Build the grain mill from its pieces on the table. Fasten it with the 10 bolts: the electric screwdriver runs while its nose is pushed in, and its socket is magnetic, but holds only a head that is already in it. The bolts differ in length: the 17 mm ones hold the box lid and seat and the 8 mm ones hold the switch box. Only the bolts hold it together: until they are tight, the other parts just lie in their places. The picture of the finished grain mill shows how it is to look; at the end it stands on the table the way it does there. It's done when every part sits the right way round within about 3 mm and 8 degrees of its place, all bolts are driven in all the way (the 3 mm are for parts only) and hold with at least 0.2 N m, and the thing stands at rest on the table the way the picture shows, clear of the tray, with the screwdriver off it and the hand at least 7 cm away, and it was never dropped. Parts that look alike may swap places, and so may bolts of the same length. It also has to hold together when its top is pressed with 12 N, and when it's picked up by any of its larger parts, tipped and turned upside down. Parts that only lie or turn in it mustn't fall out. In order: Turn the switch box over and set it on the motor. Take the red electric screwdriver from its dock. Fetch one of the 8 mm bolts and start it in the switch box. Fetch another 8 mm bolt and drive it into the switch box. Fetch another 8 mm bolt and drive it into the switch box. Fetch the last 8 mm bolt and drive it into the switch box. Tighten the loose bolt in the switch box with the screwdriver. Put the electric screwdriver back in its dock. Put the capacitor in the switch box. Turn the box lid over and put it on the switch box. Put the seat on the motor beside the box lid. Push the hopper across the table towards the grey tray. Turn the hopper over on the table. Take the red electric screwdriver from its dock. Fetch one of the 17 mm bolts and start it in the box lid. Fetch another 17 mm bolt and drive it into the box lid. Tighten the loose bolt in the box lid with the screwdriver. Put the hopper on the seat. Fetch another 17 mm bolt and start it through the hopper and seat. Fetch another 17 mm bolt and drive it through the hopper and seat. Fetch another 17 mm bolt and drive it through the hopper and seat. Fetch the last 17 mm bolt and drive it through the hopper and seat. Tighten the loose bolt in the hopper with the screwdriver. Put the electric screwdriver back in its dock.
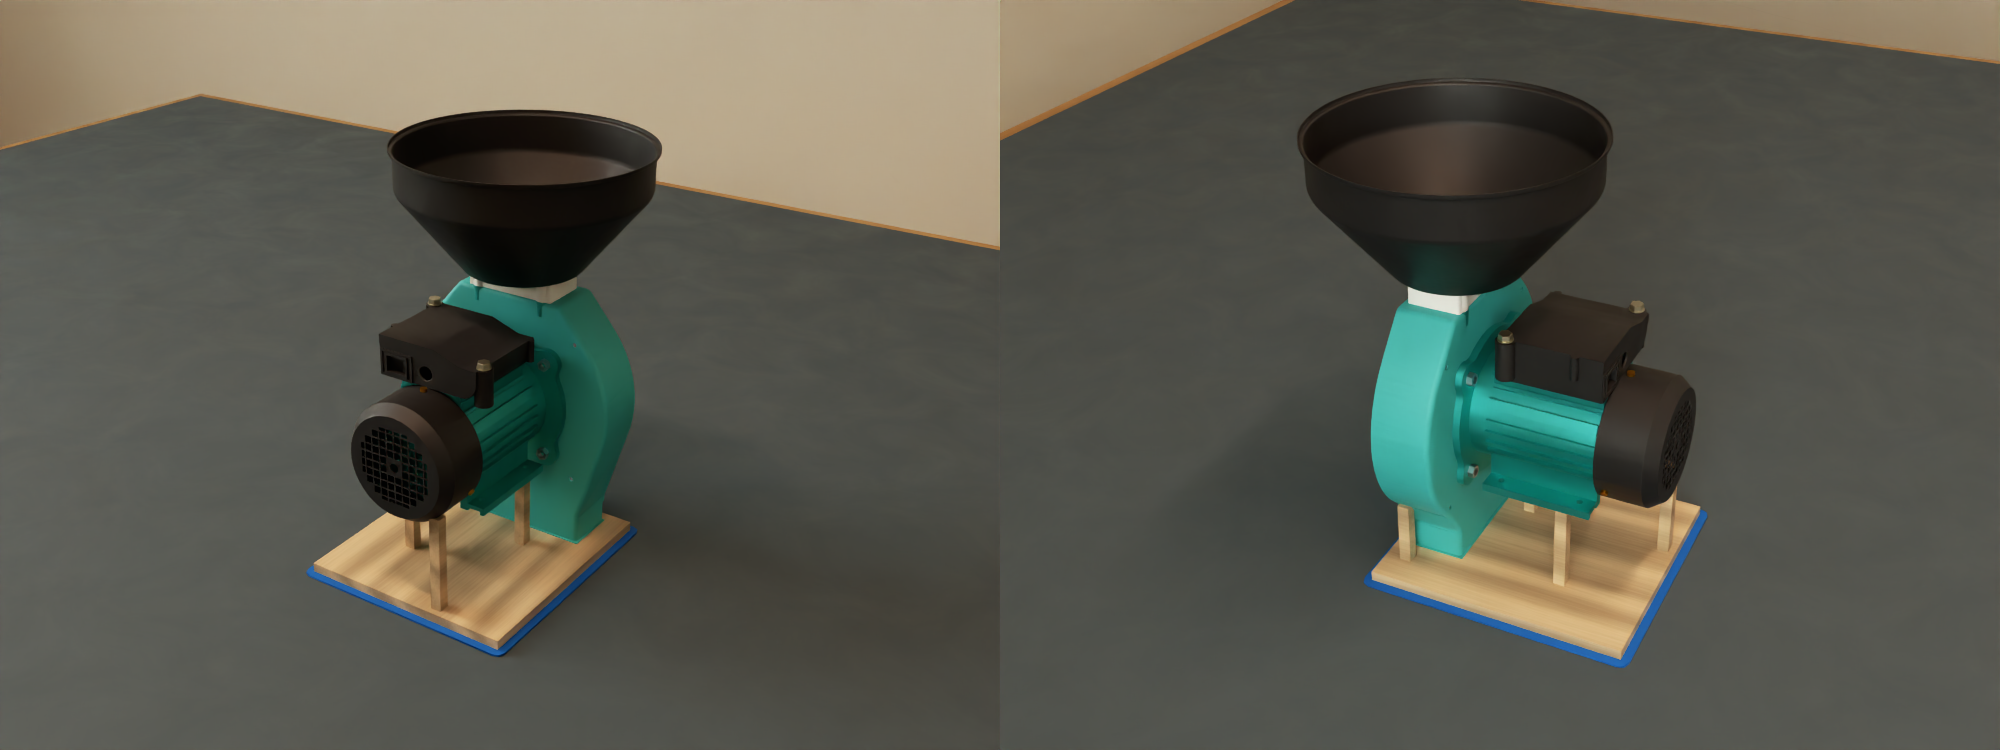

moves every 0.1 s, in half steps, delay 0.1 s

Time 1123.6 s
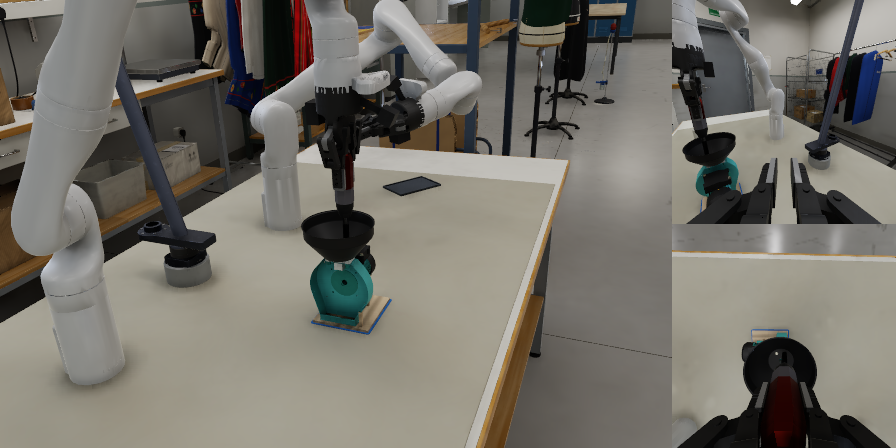C523 R500576480500600501459501409030e434486438 L510579556418512444444501583014e537530658

hold
hold
hold
hold
hold
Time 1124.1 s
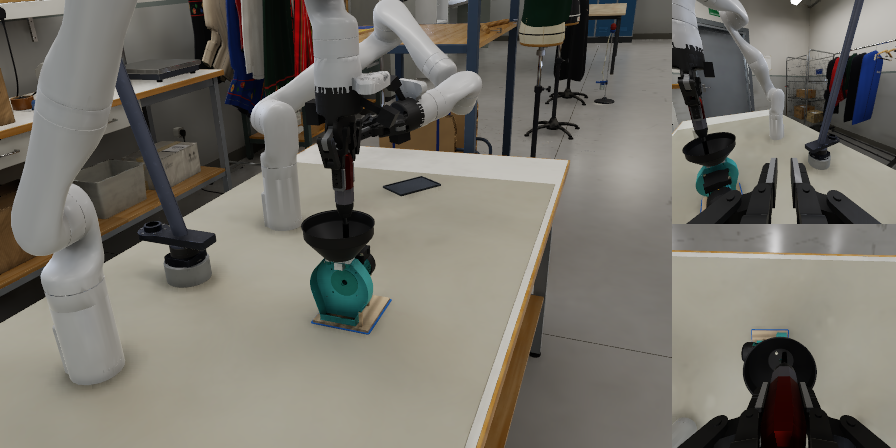C523 R500576480500600501459500409030e434486438 L510579556418512444444501583014e537530658

hold
hold
hold
R500502500
hold
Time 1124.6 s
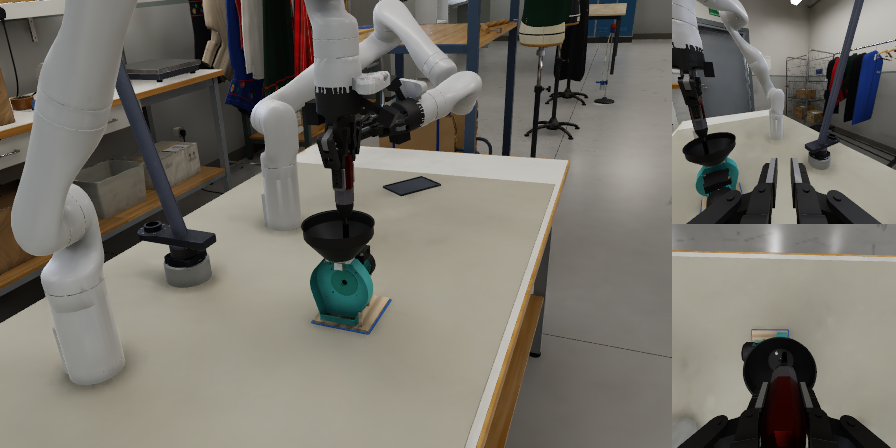C523 R500576480500600501459500409030e434486438 L510579556418512444444501583014e537530658

R500506500
hold
R500508500
R500510500
R500512500
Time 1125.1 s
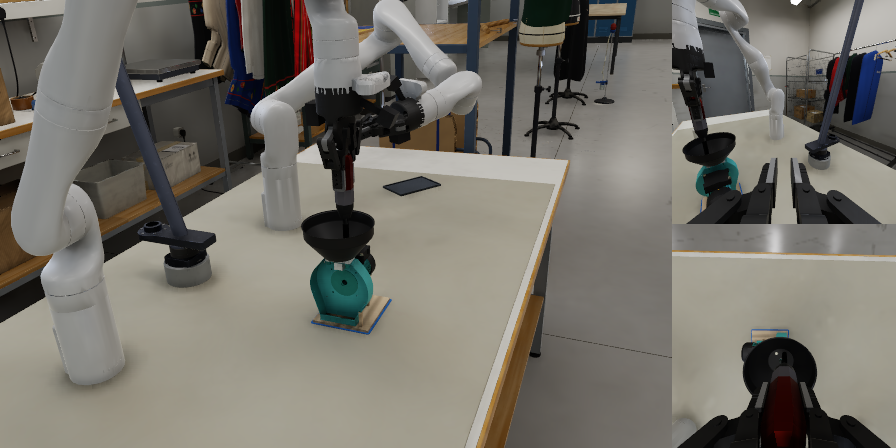C523 R500577480500600501459500409030e434486438 L510579556418512444444501583014e537530658

R499512498
hold
R498512501
hold
hold
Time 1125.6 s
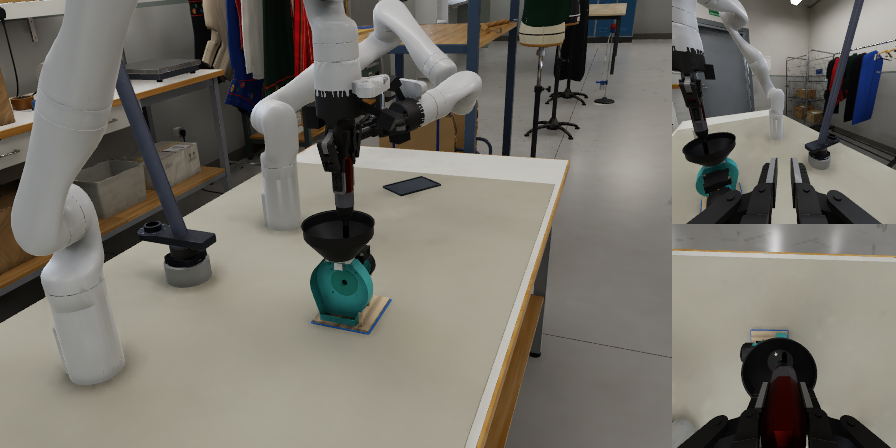C523 R500578480500600500460500408030e434486438 L510579556418512444444501583014e537530658

hold
hold
hold
hold
hold
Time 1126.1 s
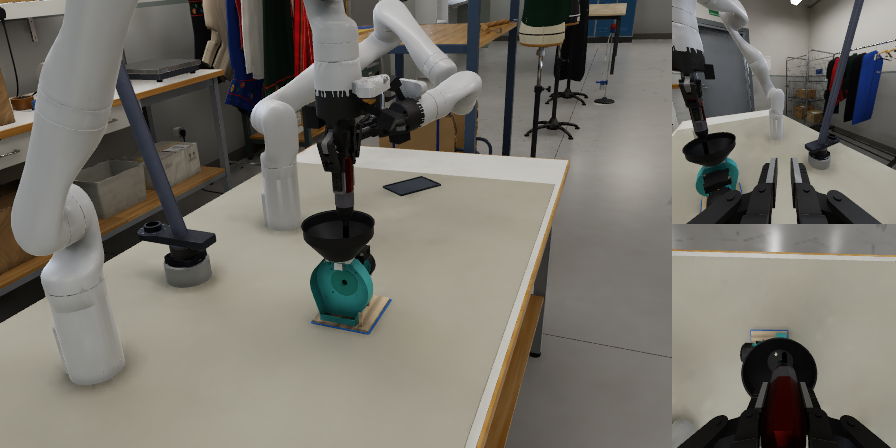C523 R500577480500600500459500409030e434486438 L510579556418512444444501583014e537530658

hold
hold
hold
hold
hold
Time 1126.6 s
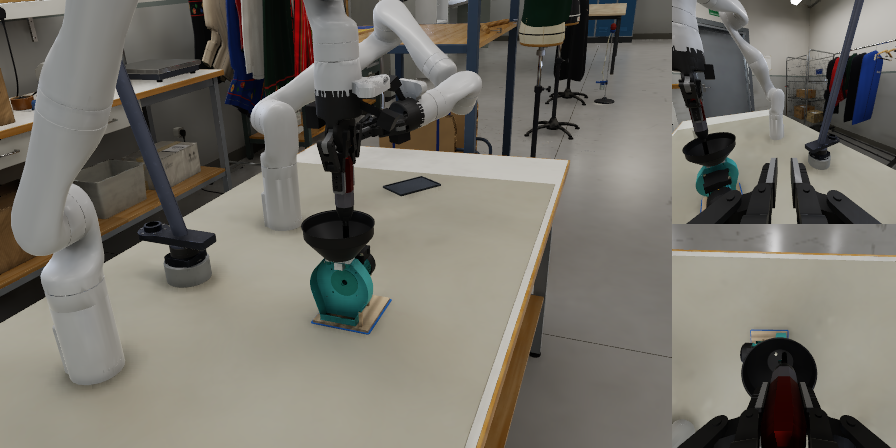C523 R500577480500600500459500409030e434486438 L510579556418512444444501583014e537530658

hold
hold
hold
hold
R500500500
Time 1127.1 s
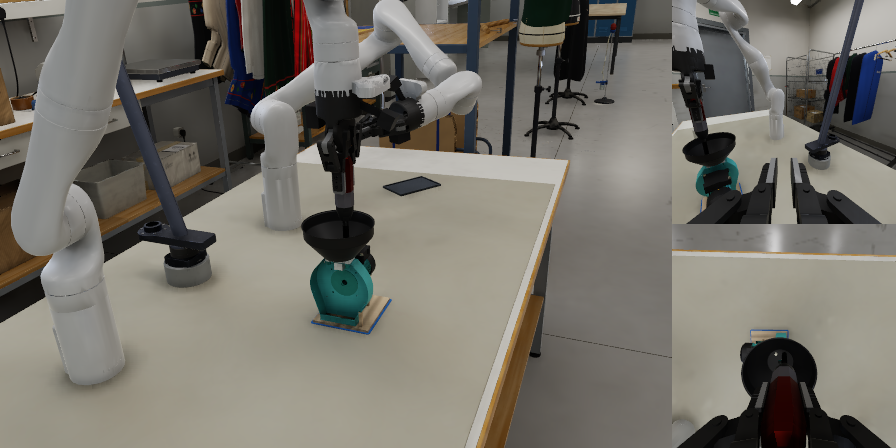C523 R500577480500600500459500409030e434486438 L510579556418512444444501583014e537530658

R499488498
R501480508
R506476519
R511484528
R509504520
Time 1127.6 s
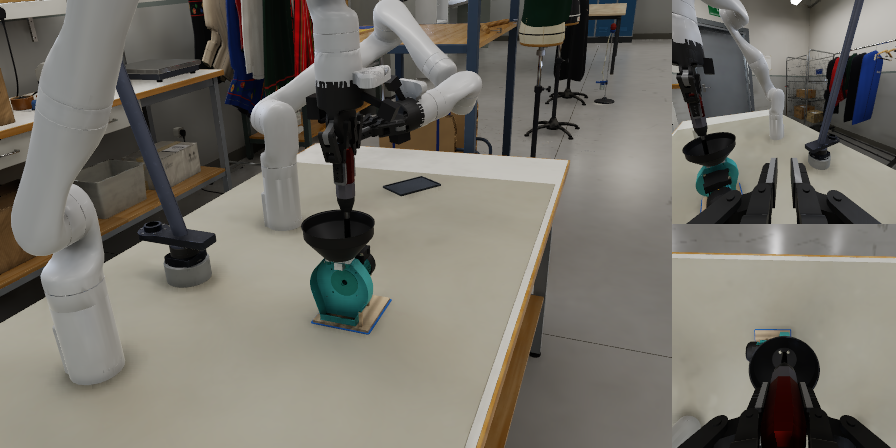C523 R501574482500600501459501409030e434486439 L510579556418512444444501583014e537530658

R505510511
hold
hold
hold
R500498500
hold
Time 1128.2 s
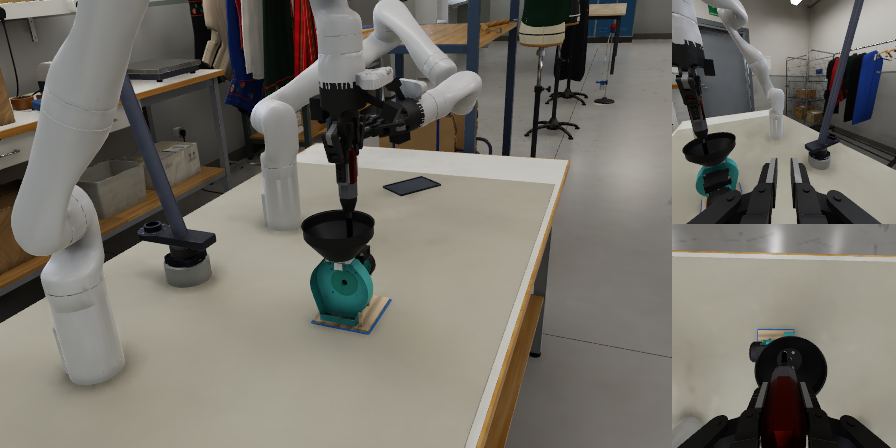C523 R502575484500600501459501409030e437487440 L510579556418512444444501583014e537530658

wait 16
R501500497
hold
R501502497
hold
R500502500
R500502500
hold
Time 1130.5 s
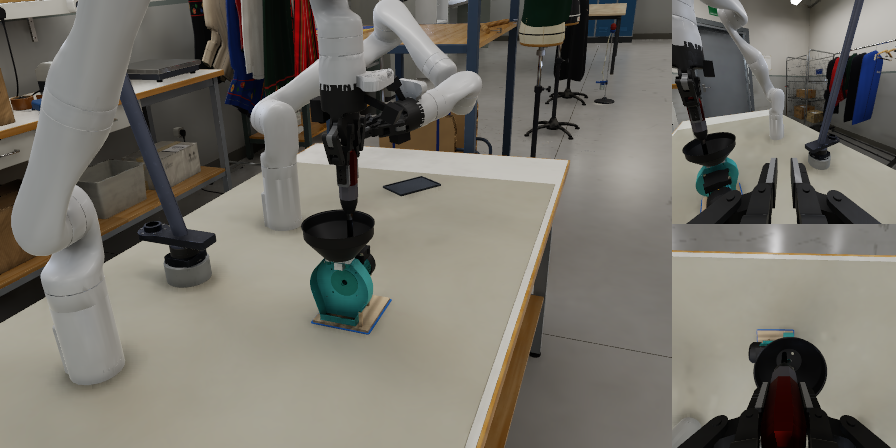C523 R502576484500600501459501409030e437487440 L510579556418512444444501583014e537530658

hold
hold
hold
hold
hold
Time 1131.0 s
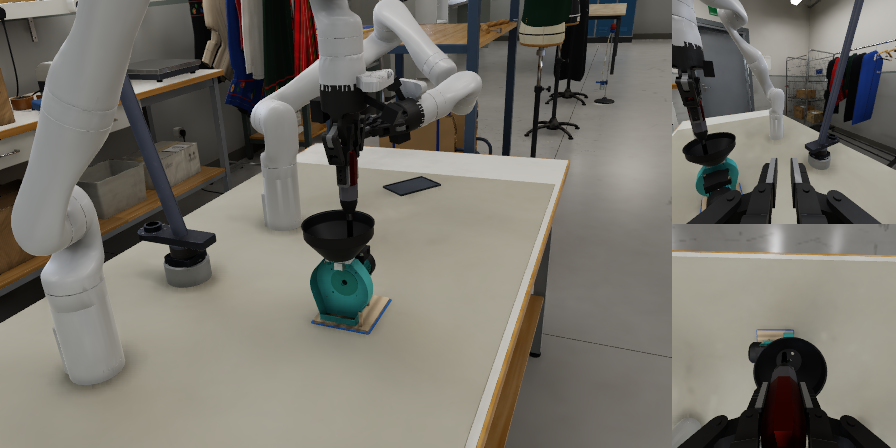C523 R502576484500600501459501409030e437487440 L510579556418512444444501583014e537530658

hold
hold
hold
hold
hold
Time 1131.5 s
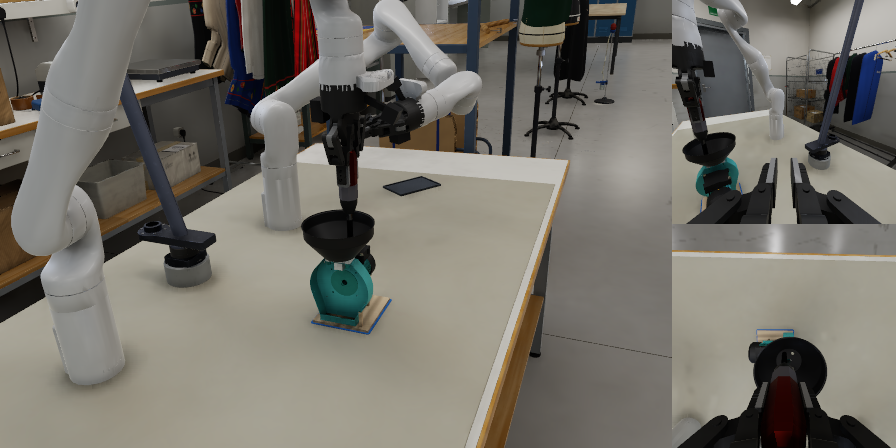C523 R502576484500600501459500409030e437487440 L510579556418512444444501583014e537530658

hold
R500502500
R500504500
R500506500
R500508500
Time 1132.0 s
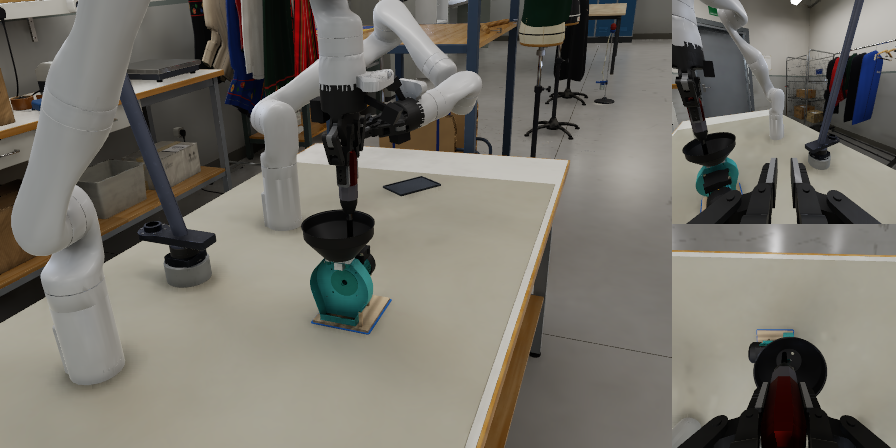C523 R502576484500600501459500409030e437487440 L510579556418512444444501583014e537530658

R500510500
R500512500
hold
R497512499
hold
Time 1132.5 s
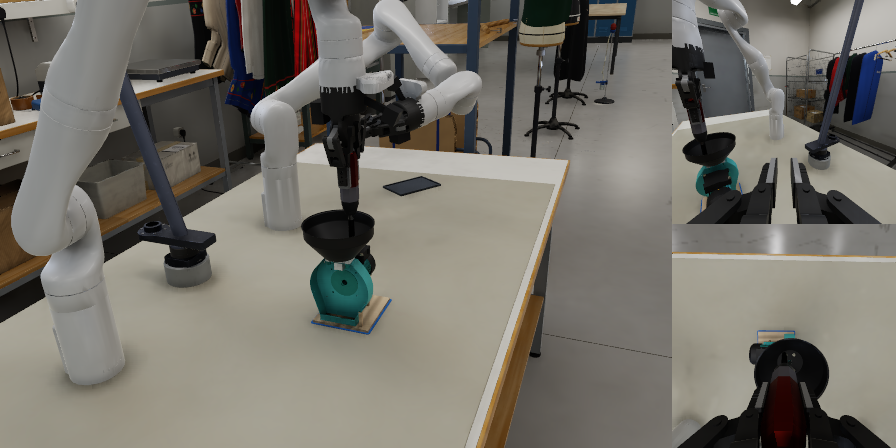C523 R502577484501600501459501409030e436486440 L510579556418512444444501583014e537530658

R496512502
hold
hold
R500512504
hold
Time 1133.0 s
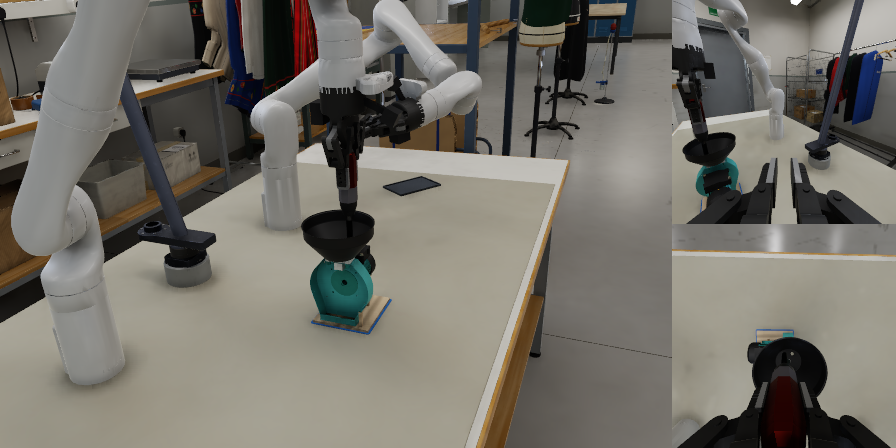C523 R502577484500600501459501409030e437487440 L510579556418512444444501583014e537530658

hold
hold
hold
hold
hold
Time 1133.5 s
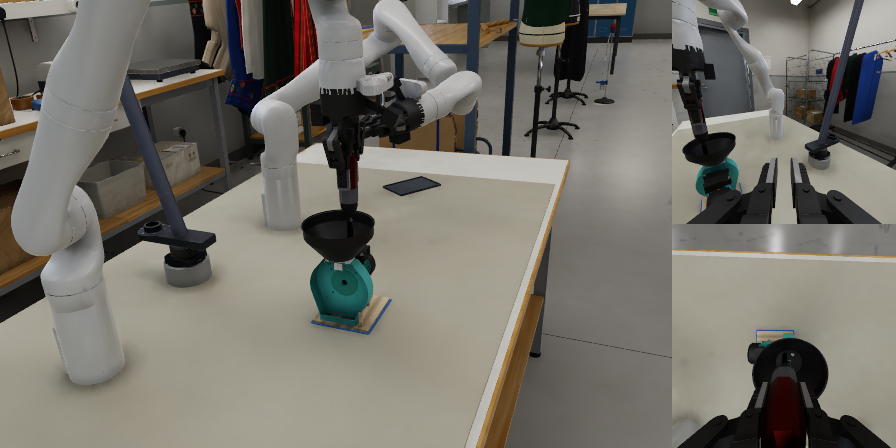C523 R502578484500600500460500408030e437487440 L510579556418512444444501583014e537530658

hold
hold
hold
hold
hold
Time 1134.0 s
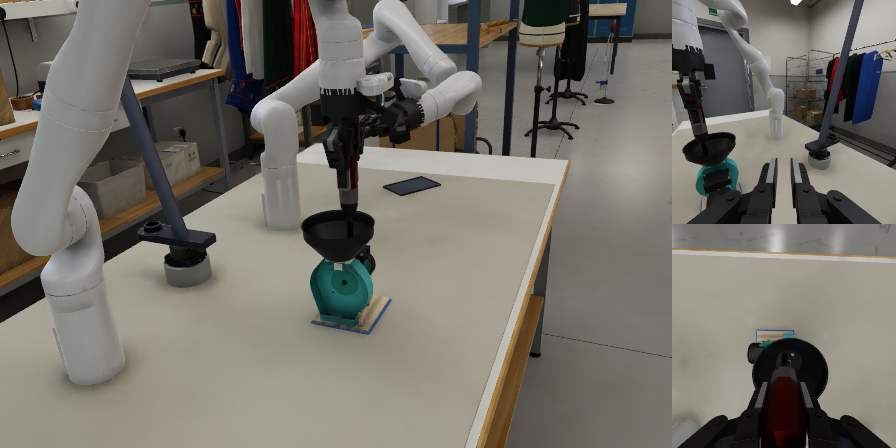C523 R502578484500600500460500408030e437487440 L510579556418512444444501583014e537530658

hold
hold
hold
hold
hold
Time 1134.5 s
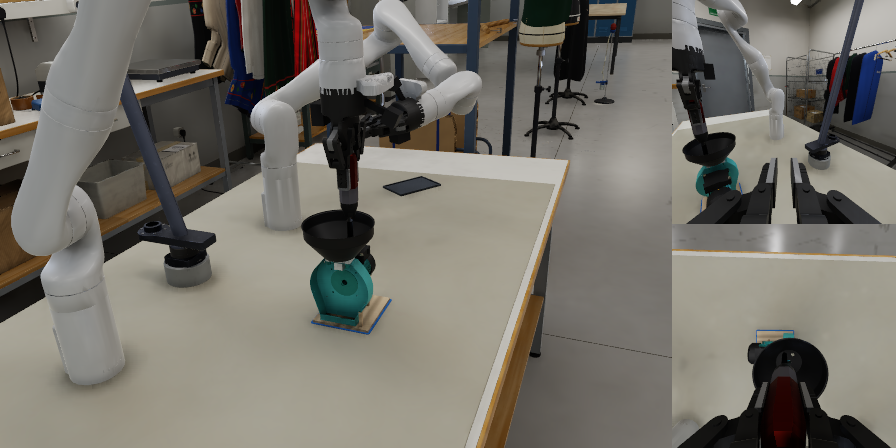C523 R502578484500600500459500409030e437487440 L510579556418512444444501583014e537530658

hold
hold
hold
hold
hold
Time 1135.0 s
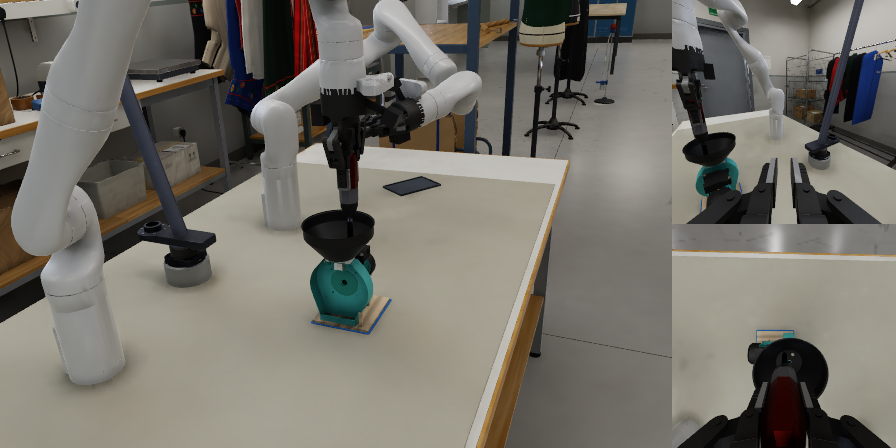C523 R502578484500600500459500409030e437487440 L510579556418512444444501583014e537530658

hold
hold
hold
hold
hold
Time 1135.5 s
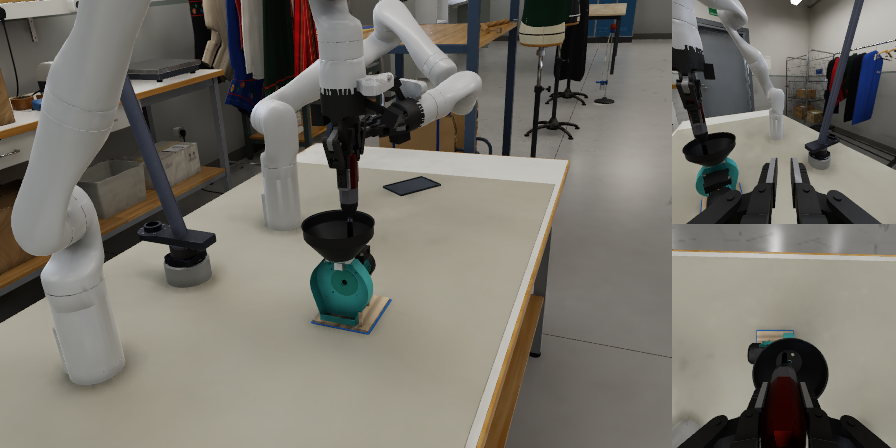C523 R502578484500600500459500409030e437487440 L510579556418512444444501583014e537530658

hold
hold
hold
hold
hold
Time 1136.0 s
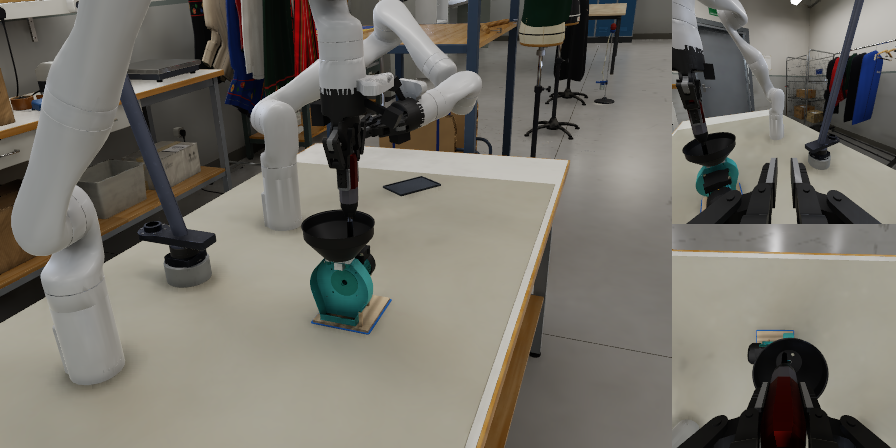C523 R502578484500600500459500409030e437487440 L510579556418512444444501583014e537530658

hold
hold
hold
R500500500
R500488500
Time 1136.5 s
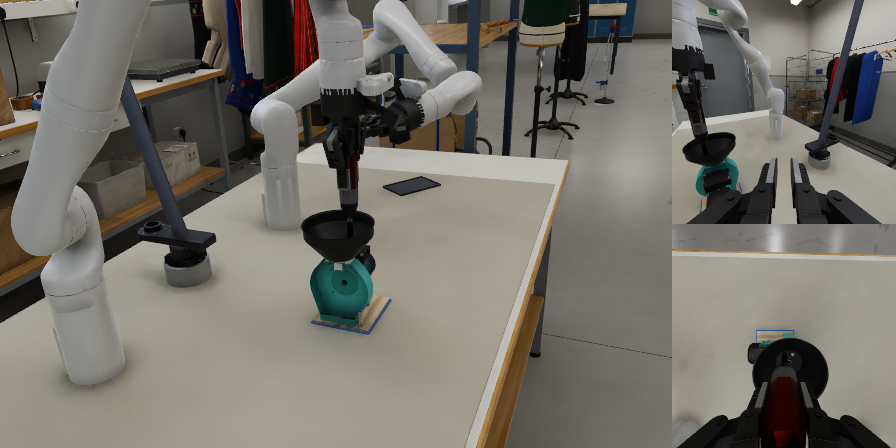C523 R502578484500600500459500409030e437487440 L510579556418512444444501583014e537530658

R491482500
R480476500
R463478501e471486498
R452492500
R456502500
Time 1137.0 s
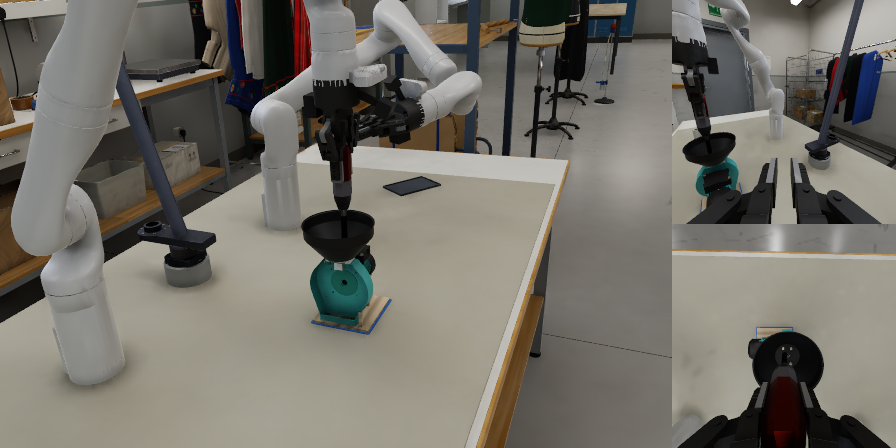C523 R498574484500600501459501409030e433485440 L510579556418512444444501583014e537530658

R472508502
R487508499
hold
hold
hold
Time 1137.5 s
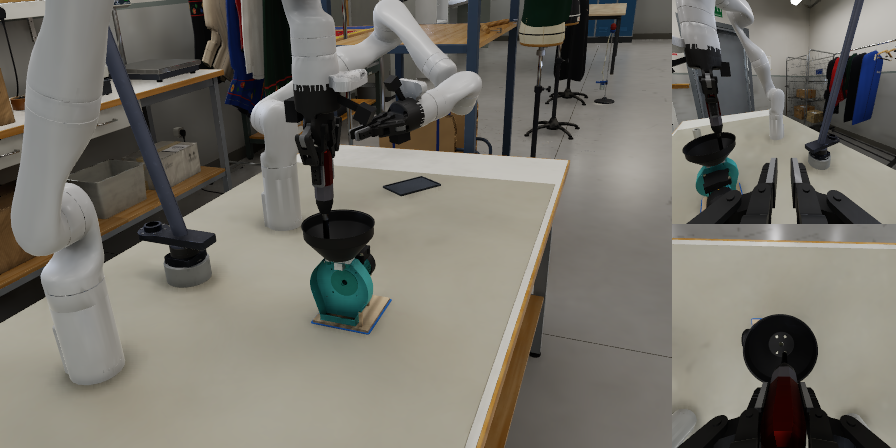C523 R491575484500600501459501409030e427482440 L510579556418512444444501583014e537530658

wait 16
R501500497
R501502497
R501504497
hold
R500502500
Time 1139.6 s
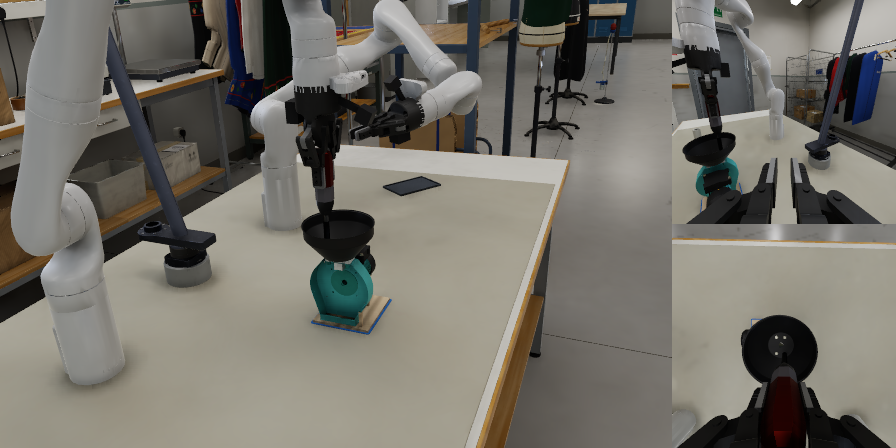C523 R492576484500600501459501409030e427482440 L510579556418512444444501583014e537530658

hold
R500500500
hold
hold
hold
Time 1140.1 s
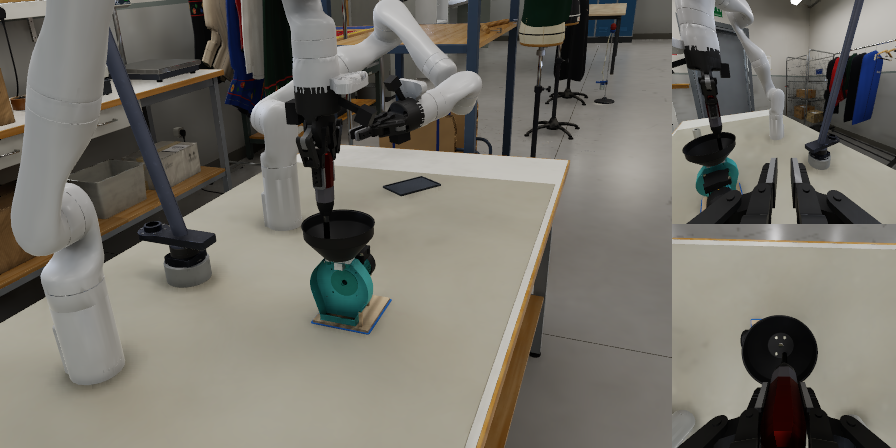C523 R492576484500600500459500409030e428482440 L510579556418512444444501583014e537530658

hold
hold
hold
hold
hold
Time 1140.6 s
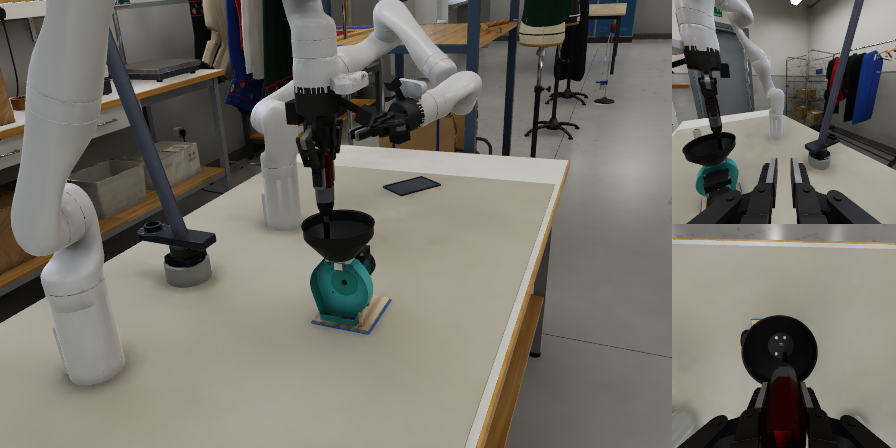C523 R492576484500600501459500409030e428482440 L510579556418512444444501583014e537530658

hold
hold
R500502500
R500504500
hold
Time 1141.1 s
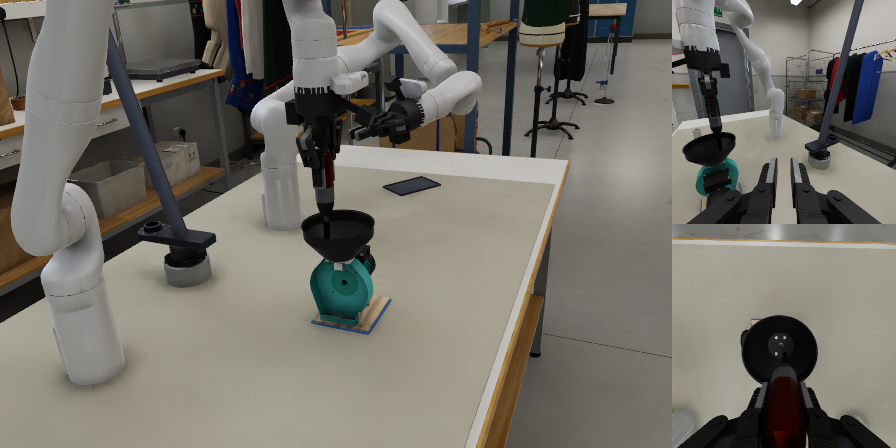C523 R492576484500600501459500409030e428482440 L510579556418512444444501583014e537530658

R500506500
R500508500
R500510500
R500510500
R500512500
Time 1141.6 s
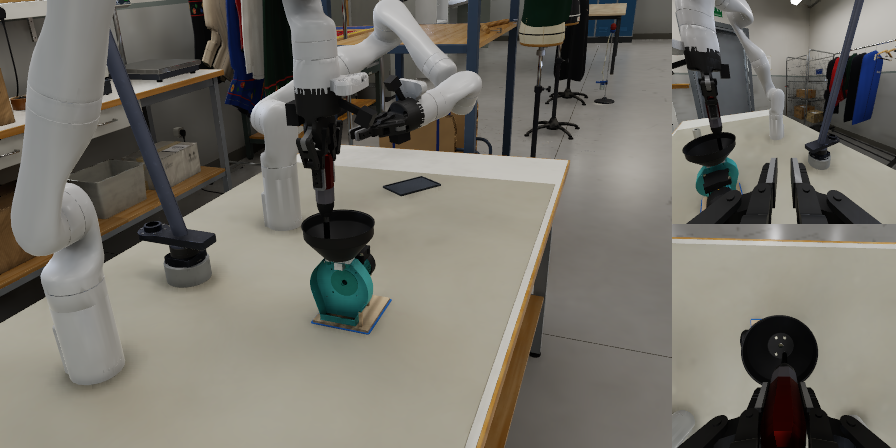C523 R492577484500600500459500409030e428483440 L510579556418512444444501583014e537530658

hold
R500508500
hold
hold
hold
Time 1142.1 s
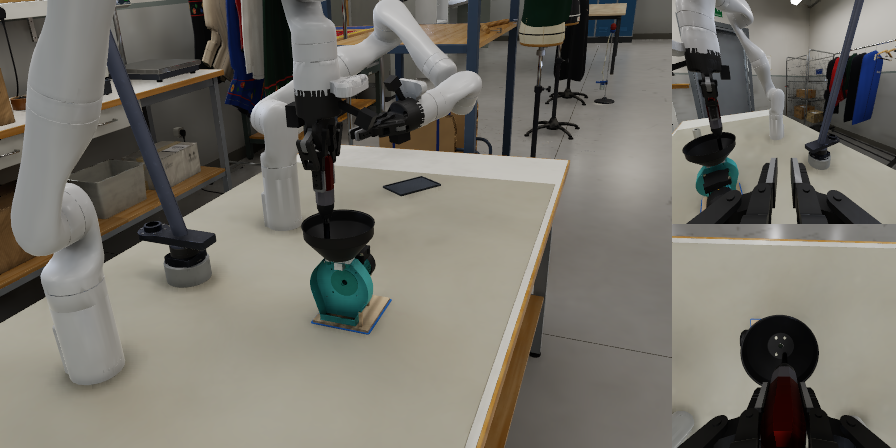C523 R492578484500600500459500409030e428483440 L510579556418512444444501583014e537530658

hold
hold
hold
hold
hold
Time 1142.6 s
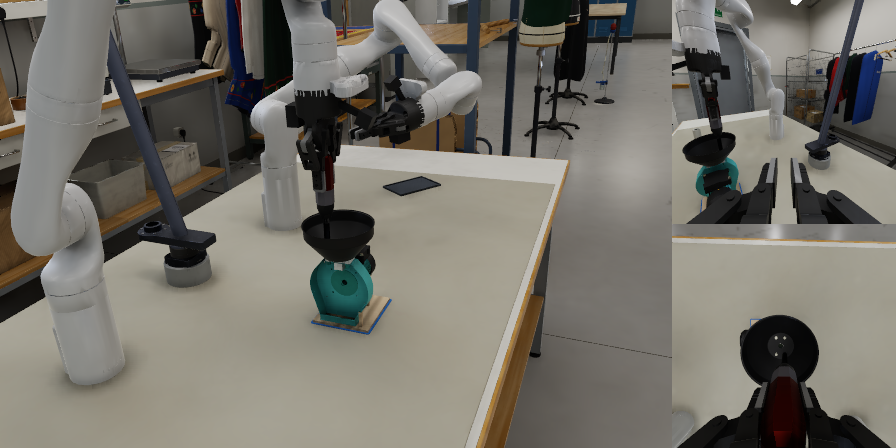C523 R492578484500600500459500409030e428483440 L510579556418512444444501583014e537530658

hold
hold
hold
hold
hold
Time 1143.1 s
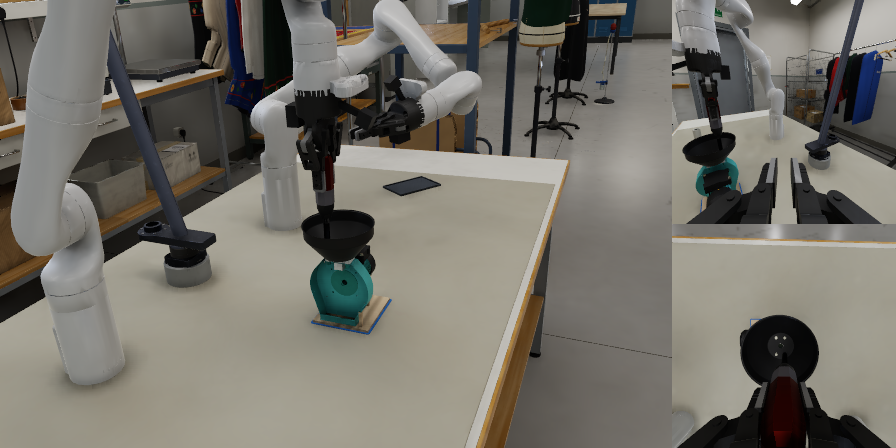C523 R492578484500600500459500409030e428483440 L510579556418512444444501583014e537530658

hold
hold
hold
hold
hold
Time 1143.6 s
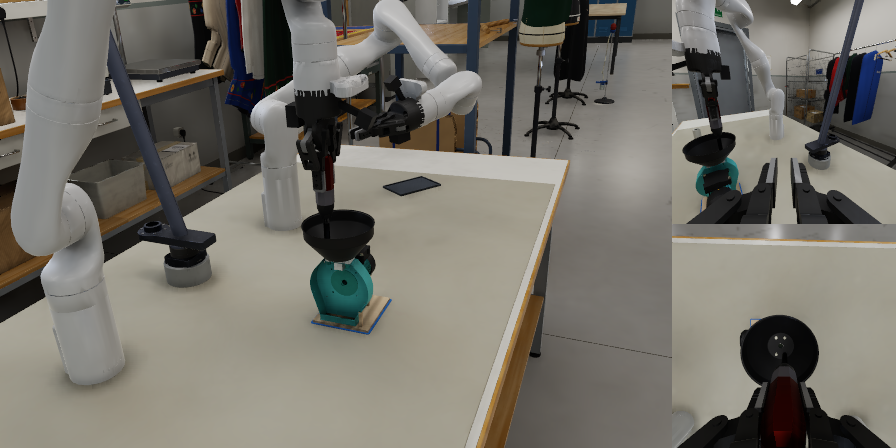C523 R492578484500600500459500409030e428483440 L510579556418512444444501583014e537530658

hold
hold
hold
hold
hold
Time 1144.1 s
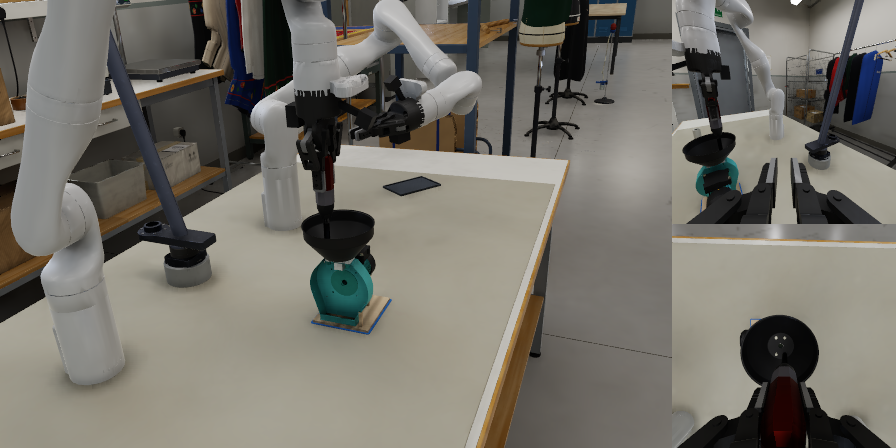C523 R492578484500600500459500409030e428483440 L510579556418512444444501583014e537530658

hold
hold
hold
hold
hold
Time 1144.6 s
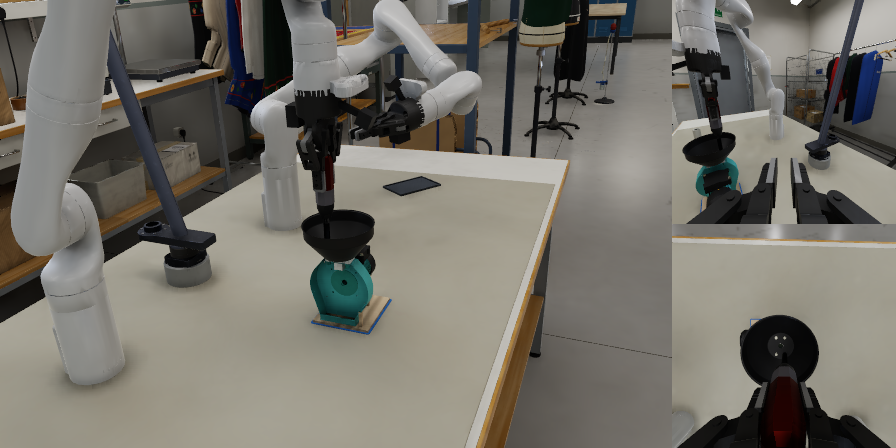C523 R492578484500600500459500409030e428483440 L510579556418512444444501583014e537530658

hold
hold
hold
hold
hold
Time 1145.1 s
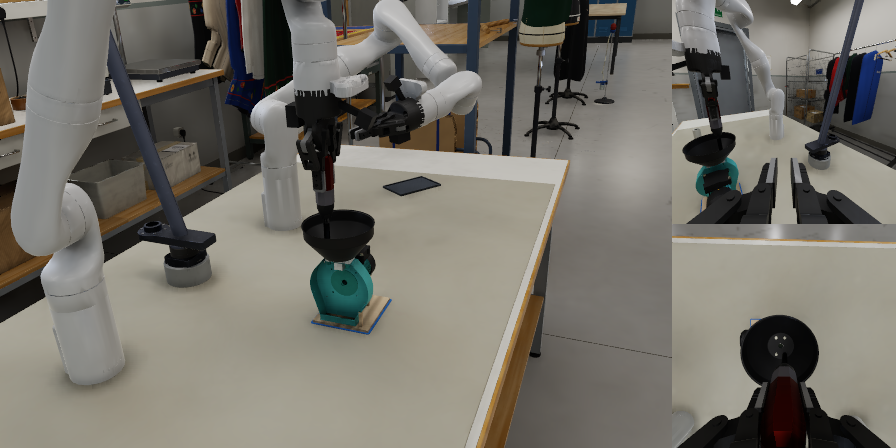C523 R492578484500600500459500409030e428483440 L510579556418512444444501583014e537530658

hold
hold
hold
hold
hold
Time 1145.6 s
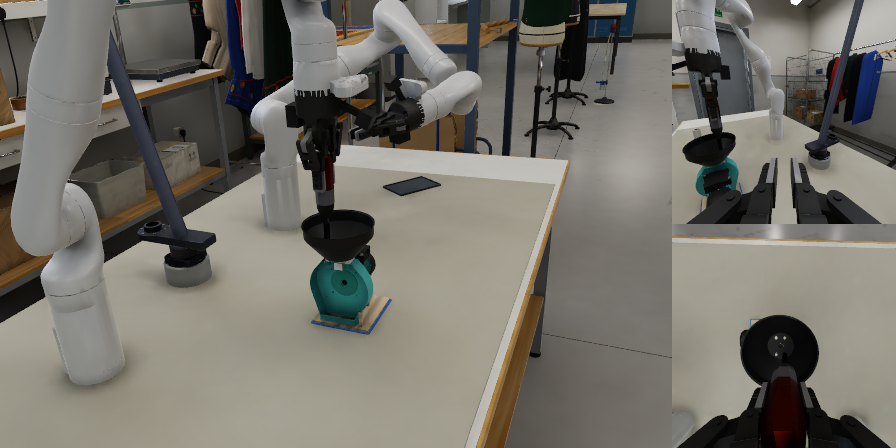C523 R492578484500600500459500409030e428483440 L510579556418512444444501583014e537530658

hold
hold
hold
R500506500
R500496500
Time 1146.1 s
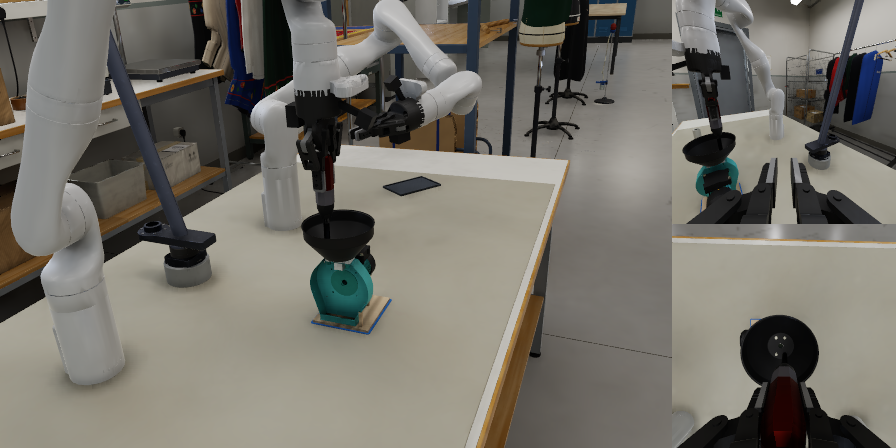C523 R492578484500600500459500409030e428483440 L510579556418512444444501583014e537530658

R498484501
R498464501
R500438500
R502426499e492496501
R501424497
